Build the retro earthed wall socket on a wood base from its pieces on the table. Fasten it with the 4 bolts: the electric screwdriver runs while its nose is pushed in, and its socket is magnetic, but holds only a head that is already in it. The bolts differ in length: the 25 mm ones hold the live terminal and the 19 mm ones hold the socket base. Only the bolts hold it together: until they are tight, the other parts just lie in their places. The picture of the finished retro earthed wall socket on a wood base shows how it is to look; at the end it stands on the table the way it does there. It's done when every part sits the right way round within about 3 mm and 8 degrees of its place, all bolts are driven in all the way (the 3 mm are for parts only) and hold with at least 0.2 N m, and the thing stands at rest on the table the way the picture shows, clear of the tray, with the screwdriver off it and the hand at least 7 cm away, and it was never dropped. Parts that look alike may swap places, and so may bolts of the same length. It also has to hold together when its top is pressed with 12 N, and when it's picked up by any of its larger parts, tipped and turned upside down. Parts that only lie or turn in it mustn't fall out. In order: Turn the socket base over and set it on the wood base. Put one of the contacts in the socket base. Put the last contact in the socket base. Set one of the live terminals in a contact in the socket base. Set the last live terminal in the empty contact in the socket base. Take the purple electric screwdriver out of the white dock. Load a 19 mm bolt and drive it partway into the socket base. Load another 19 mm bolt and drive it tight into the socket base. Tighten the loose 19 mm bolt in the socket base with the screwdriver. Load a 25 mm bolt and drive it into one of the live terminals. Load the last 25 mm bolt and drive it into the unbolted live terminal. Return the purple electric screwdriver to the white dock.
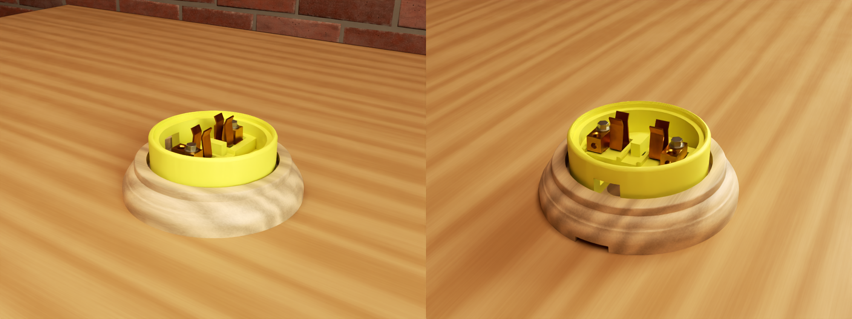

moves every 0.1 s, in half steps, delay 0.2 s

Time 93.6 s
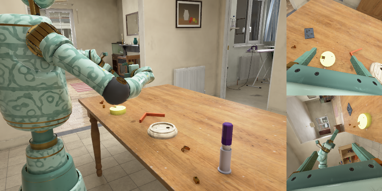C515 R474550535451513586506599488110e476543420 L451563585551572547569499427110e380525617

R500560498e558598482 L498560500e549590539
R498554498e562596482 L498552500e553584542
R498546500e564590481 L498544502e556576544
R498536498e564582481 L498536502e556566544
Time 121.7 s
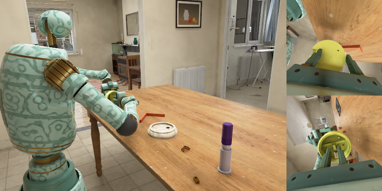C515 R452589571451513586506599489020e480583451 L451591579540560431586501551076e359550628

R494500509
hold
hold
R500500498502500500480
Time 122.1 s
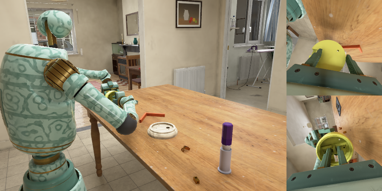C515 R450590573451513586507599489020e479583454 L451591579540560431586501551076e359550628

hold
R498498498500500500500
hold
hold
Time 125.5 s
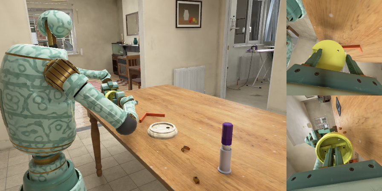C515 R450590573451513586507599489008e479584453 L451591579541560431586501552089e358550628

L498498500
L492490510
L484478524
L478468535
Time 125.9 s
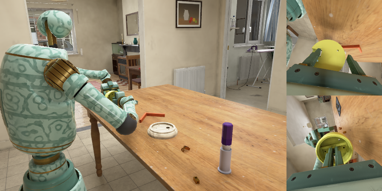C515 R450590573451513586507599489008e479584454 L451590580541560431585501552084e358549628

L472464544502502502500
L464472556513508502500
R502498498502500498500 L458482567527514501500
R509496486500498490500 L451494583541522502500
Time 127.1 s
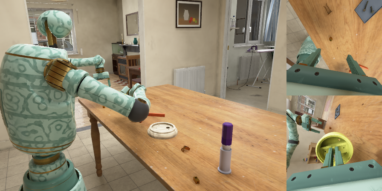C515 R469587555453547575575566506008e494562442 L422587628510598481599490501084e346536628

R569502437501446424500 L472506546523518512500
R571504437500442427500 L486504521512508508500
R573506435499438431500 L495500507
R570506433495434436500
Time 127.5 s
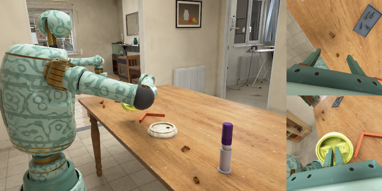C515 R481588543459568561591524534008e498551439 L416589638501600497599499486084e345536628

R568508431492430438500 L500500500502500500500
R568510433489428443500
R571512435487426445500
R570514433486424450500
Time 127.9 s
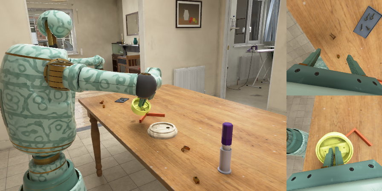C515 R498590528472588538561486578008e500537437 L416589639500600499599500485084e345536628

R572518433482420453500
R572524433478418460500
R569530437475420466500
R557540450477434474500
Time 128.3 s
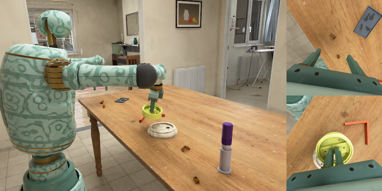C515 R511593516486597519512483598008e501531437 L416589639500600499599500485084e345536628

R544548463482450481500
R522544479490472490500
R507532493
R500516498
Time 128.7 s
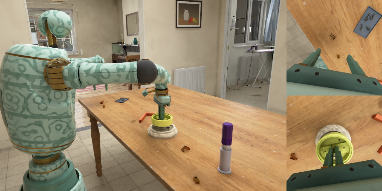C515 R522603507499600501467499594008e501529441 L416589639500600499599500485084e345536628

R500506498500500498500
hold
hold
hold
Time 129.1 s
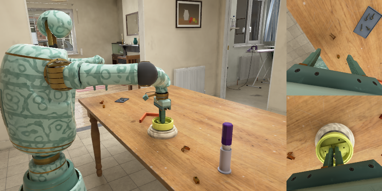C515 R523605507500600500467500594008e501530441 L416589639500600499599500485084e345536628

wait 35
R498500500
R496506501498500502500
R496510501
R496510499
R498510498
R498508498
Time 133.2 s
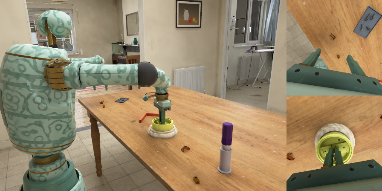C515 R522607507499600499467500594008e501531442 L416589639500600499599500485084e345536628

R500506500
R500502500
R500500500
hold
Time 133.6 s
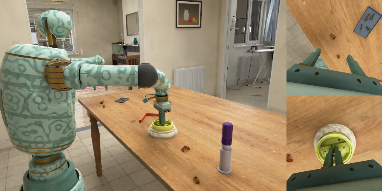C515 R522609507499600499467500594008e501532442 L416589639500600499599500485084e345536628

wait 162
R498500500500500498514
R498500500500500498509
R500498498500500500500
R500498498
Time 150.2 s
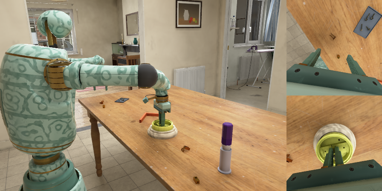C515 R522609507499600499467500594022e501532442 L416589639500600499599500485084e345536628

R500492500 L498502502500506500476
R498478500 L498512509500518500500
R496460503500502500500 L500524520500536500460
R493444505500508502500 L500540533500558500476
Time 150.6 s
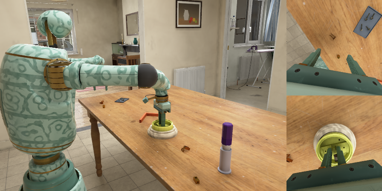C515 R522608507499600499467500594017e501531442 L416590639500600499598500482070e345537628

R481440518504524507500 L499552535500564500467
R456450543505554517500 L498556523500550500500e506512499
R435462564507578523504 L498550513500528500500
R427470574503590528500 L497540505
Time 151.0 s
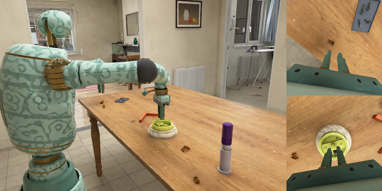C515 R519597510496600502479498598017e501527442 L416599646499600498585500447011e347540628

R425470574500592533500 L496528501
R425470574497590535500 L498512500
R423468574495590538500 L500502498
R423468572491588538500 L500500498
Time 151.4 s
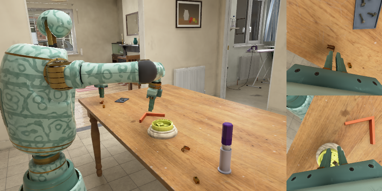C515 R504591525479597511542499591021e501530450 L415607647499600498580500440011e347541628

R424470570488586541500
R426470570484584544500
R428470569481584547500e494524534
R428468569479582547500
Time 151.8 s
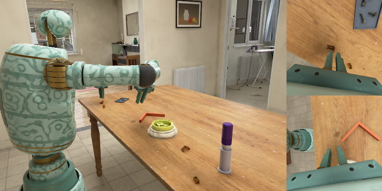C515 R488585540463590522585523548021e500536457 L415607647499600499580500440011e347541628

R428468569477578549500
R428466569474574552500
R435470564475566548500
R453480550479550537500
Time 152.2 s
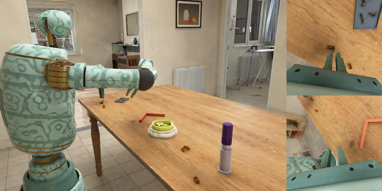C515 R473578554449579534582556491021e498541465 L415607647499600499580500440011e347542628

R470488533487532525500
R487496515
R496498503
hold
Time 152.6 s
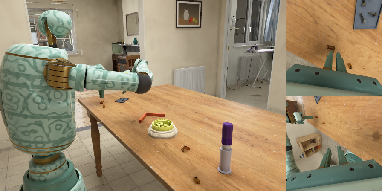C515 R464574564443571540559570459021e496544470 L415607647499600499580500440011e347542628

R500498498500500500500
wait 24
L500502500
L500512500
L498524502
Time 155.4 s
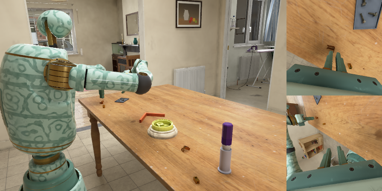C515 R464574564443571541558570459021e497544470 L415607647499600499580500440011e347542628

L498534502500502500500
L500534502
L498526500
L500516498
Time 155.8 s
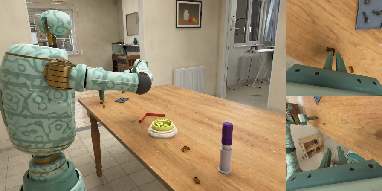C515 R464574564443571541558570459021e497544470 L415613647499600498580500440011e349544628

L500506498
hold
hold
L500498498500500498489
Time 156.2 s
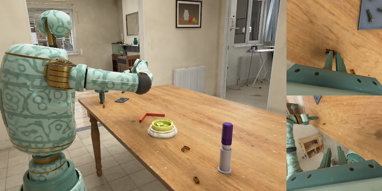C515 R464574564443571541558570459021e497544470 L415616647499600498580500440011e349545628

hold
hold
hold
hold
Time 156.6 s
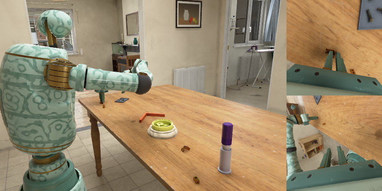C515 R464574564443571541558570459021e497544470 L415616647500600498580499440011e348545628

hold
hold
hold
hold
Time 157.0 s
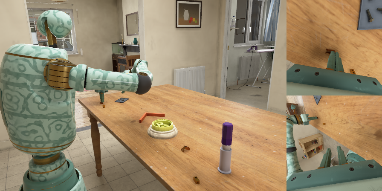C515 R464574564443571541558570459021e497544470 L415615647500600498580499440001e348545628

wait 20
R496502501500504500500 L500494500
R488508502500514500500 L500482500
R480516500500530498500 L502466498500506500500
R469524498500548498500 L507450484497524496500
R461528500500554500500 L514446467495546493500
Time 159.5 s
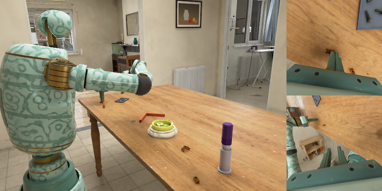C515 R462576564448572546554570453021e497547467 L416612647500600498579499439001e348543628

R463532509502544502500 L521452451489568488500
R469532518502530502500 L525462442489582484500
R478528521 L528470437490586482500
R487520515 L528474435492586479500
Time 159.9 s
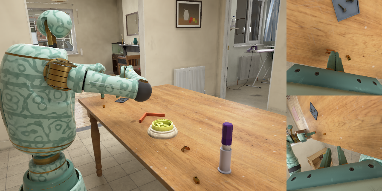C515 R455582566464571561537570439021e496552464 L419602638506599491544490411001e346541628

R495510507500502500500 L528476435493586475500
R498502500 L526480436495586473500
L526480438496586470500
L526482438498584470500
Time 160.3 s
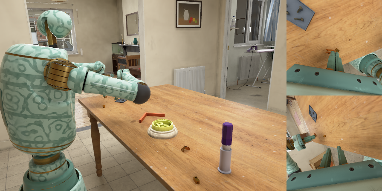C515 R453585568466571562535570439021e495554466 L425598626514597481482483403001e346542628

L526484438500584467500
L528484437501582465500e508506500
L528484437502582461500
L526484438504580458500
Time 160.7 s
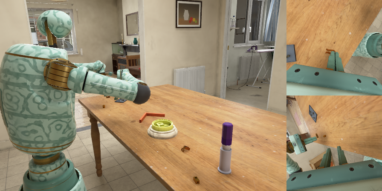C515 R453585568466571562535570439021e495554466 L431595614521593470427494432001e348544628

L526486438506578458500
L528488437508578456500
L528490435507576454500
L526490436507576452500
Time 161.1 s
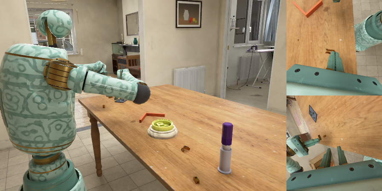C515 R453585568466571561535570439021e495554466 L438592601528587459404523483001e350548627

L526492436508574449500
L526496436510572447500
L526502438511568445500
L525506442509562445500
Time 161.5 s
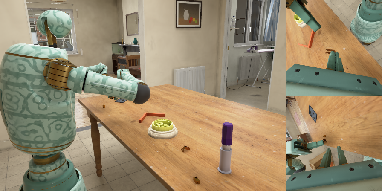C515 R453585568466571561535570439021e495554466 L443591590532580449418550528001e354553626

L520506455508548456500
L513504471506532470500
L506500487503516485500
L501500494
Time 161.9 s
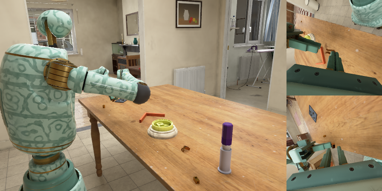C515 R453585568466571561535570439021e495554466 L448592579536572441457569558001e358562623

hold
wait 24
R498500500
R495508505
R489516508498498502500
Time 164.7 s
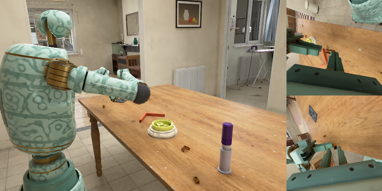C515 R453585568466571562535570439021e495554466 L449592578536571440462570560001e358563623

R486522513
R485522515
R488518513
R493512507
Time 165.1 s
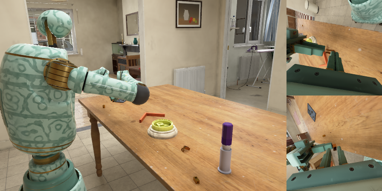C515 R451589570464571561535570438021e493557469 L449592578536571440462570560001e358563623

R497506505
hold
hold
R500498498500500500487
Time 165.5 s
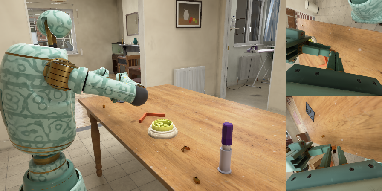C515 R450591572464571561535570438021e492558470 L449592578536571440462570560001e358563623

hold
hold
hold
hold
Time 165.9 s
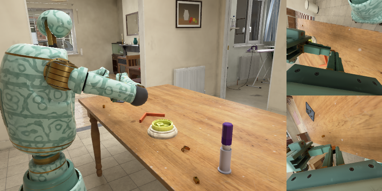C515 R450591572464571561535570438010e492558470 L449592578536571439462570560001e358563623

L500500500
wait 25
L500500500502500500514
L500500500502500500507
hold
hold
L496494503
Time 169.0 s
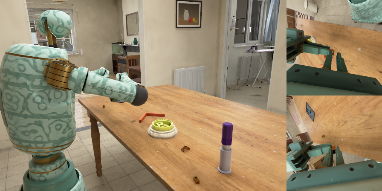C515 R450591572464571561535570438010e492557470 L449592578536571440463570561006e359563623

L492484510
L486478521505500503500
L476478533514500507500
L469484541525500513500
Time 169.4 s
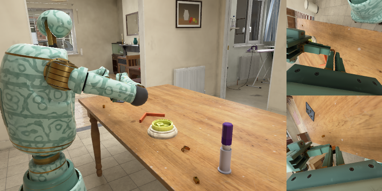C515 R450591572464571561535570438010e492557470 L448591579536571440462570561006e358562623

L463494542535500522500
R503498495 L461502540542500526500
R512492487498502498500 L461504542544500526500
R527484474493502497500 L460504545546500526500
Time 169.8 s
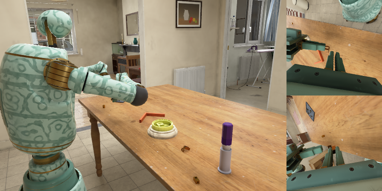C515 R450591572464571561535570438010e493557470 L442588587527585456455552573006e357553627

R548478456487502494500 L460504543546500526500
R566478440480502492500 L461504540544500526500
R574482432478504490500 L468504533537502523500
R578488431476504491500 L476502525528502517500
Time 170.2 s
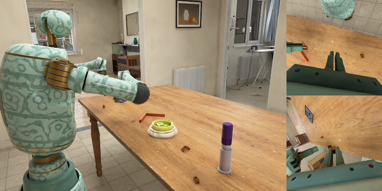C515 R457588565467576556536565433010e496551464 L434589596511598485448518584006e361547628

R582496429474504491500 L488500513
R582500429474504491500
R580504429473506489500
R580506429475506489500
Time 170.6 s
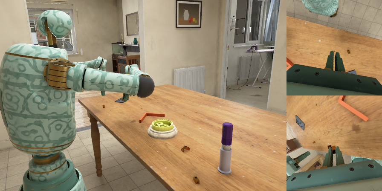C515 R474586551475586544538550422010e500542455 L430589600501600501448500586006e363546629

R580506429473506489500
R580506429473504489500
R582506429475504489500
R582510429475506487500
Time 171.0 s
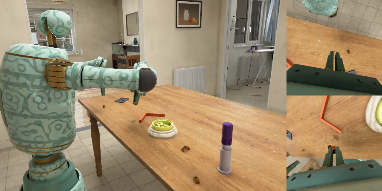C515 R490587537483594528538533413010e501534448 L430589600501600501448500586006e364546629

R582514429475506487500
R582518431475506487500
R582524431475506489500
R572534441479506488500
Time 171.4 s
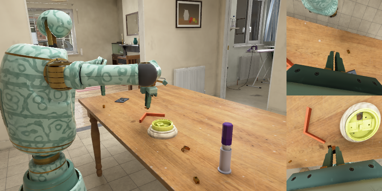C515 R507590523492599512536515408010e501529444 L430589600501600501448500586006e364546629

R549548460484504491500
R528552478
R513544491495500497500 L498500500
R504530497
